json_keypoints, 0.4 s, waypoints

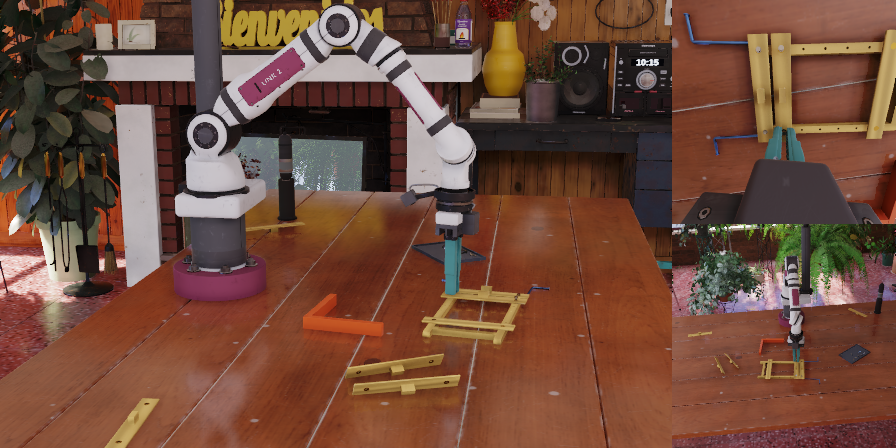R 429 -15 28, -1 -1 -100, -24 -97 1, 6. Camera 556 -1611 514, -20 95 -23, 98 20 -1
{"arm": {"points": [430.2, -14.3, 147.8, 432.3, -2.8, 27.7, 425.9, -28.2, 28.0]}}

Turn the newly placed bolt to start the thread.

{"arm": {"points": [429.3, -14.4, 146.8, 434.4, -4.8, 26.7, 423.7, -26.2, 26.9]}}
